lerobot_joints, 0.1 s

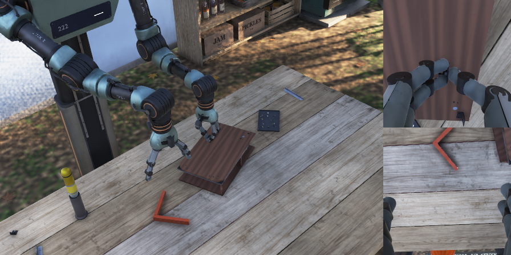R joints 47 -20 46 -13 -94 -76, 620 -48 1068, 0 0 -100, 0 100 0, 126, tips 0 -75 146, 12 74 147, -12 74 147. L joints 5 3 82 3 -87 21, 447 257 896, 0 1 -100, -93 -36 0, 0, tips 0 9 145, 12 -6 147, -12 -6 147. Torso joints 943. Base. Camera 1483 -558 2012, -63 45 -63, 63 77 -8
{"right_j1.pos": 47.0, "right_j2.pos": -19.9, "right_j3.pos": 45.8, "right_j4.pos": -13.5, "right_j5.pos": -94.4, "right_j6.pos": -76.2, "right_grip.pos": 100, "right_thumb_x.pos": 0.0, "right_thumb_y.pos": -74.9, "right_thumb_z.pos": 145.6, "right_index_x.pos": 11.5, "right_index_y.pos": 73.6, "right_index_z.pos": 146.7, "right_middle_x.pos": -11.5, "right_middle_y.pos": 73.7, "right_middle_z.pos": 146.7, "left_j1.pos": 5.4, "left_j2.pos": 2.9, "left_j3.pos": 81.7, "left_j4.pos": 2.8, "left_j5.pos": -87.1, "left_j6.pos": 20.6, "left_grip.pos": 0, "left_thumb_x.pos": 0.0, "left_thumb_y.pos": 8.9, "left_thumb_z.pos": 145.1, "left_index_x.pos": 11.5, "left_index_y.pos": -6.1, "left_index_z.pos": 146.9, "left_middle_x.pos": -11.5, "left_middle_y.pos": -6.2, "left_middle_z.pos": 146.8, "t1.pos": 943.4, "forward.pos": 0.0, "left.pos": 0.0, "turn_left.pos": 0.0}

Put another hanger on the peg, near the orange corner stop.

{"right_j1.pos": 47.0, "right_j2.pos": -20.0, "right_j3.pos": 45.7, "right_j4.pos": -13.6, "right_j5.pos": -94.4, "right_j6.pos": -76.2, "right_grip.pos": 100, "right_thumb_x.pos": 0.0, "right_thumb_y.pos": -74.9, "right_thumb_z.pos": 145.6, "right_index_x.pos": 11.5, "right_index_y.pos": 73.6, "right_index_z.pos": 146.8, "right_middle_x.pos": -11.5, "right_middle_y.pos": 73.6, "right_middle_z.pos": 146.8, "left_j1.pos": 5.4, "left_j2.pos": 3.0, "left_j3.pos": 81.7, "left_j4.pos": 3.0, "left_j5.pos": -87.0, "left_j6.pos": 20.6, "left_grip.pos": 0, "left_thumb_x.pos": 0.0, "left_thumb_y.pos": 5.6, "left_thumb_z.pos": 144.2, "left_index_x.pos": 11.5, "left_index_y.pos": -2.6, "left_index_z.pos": 145.6, "left_middle_x.pos": -11.5, "left_middle_y.pos": -3.2, "left_middle_z.pos": 145.7, "t1.pos": 943.4, "forward.pos": 0.1, "left.pos": -51.5, "turn_left.pos": 0.0}
